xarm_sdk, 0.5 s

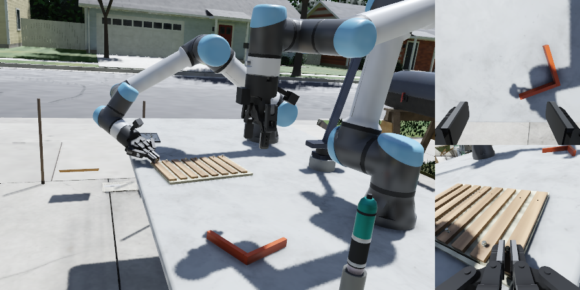R 647 -91 36, -60 71 -37, 79 59 -14, 6. L 480 399 231, 0 0 -100, -1 100 0, 85. Camera 846 1185 443, -31 -91 -26, -95 31 7
right.set_servo_cartesian([647.0, -90.9, 35.8, -159.1, -66.6, 107.6])
right.set_gripper_position(59)
left.set_servo_cartesian([479.9, 398.7, 230.8, 180.0, 0.0, -179.6])
left.set_gripper_position(847)

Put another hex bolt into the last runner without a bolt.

right.set_servo_cartesian([647.0, -90.8, 34.7, -159.3, -66.4, 107.7])
right.set_gripper_position(190)
left.set_gripper_position(850)
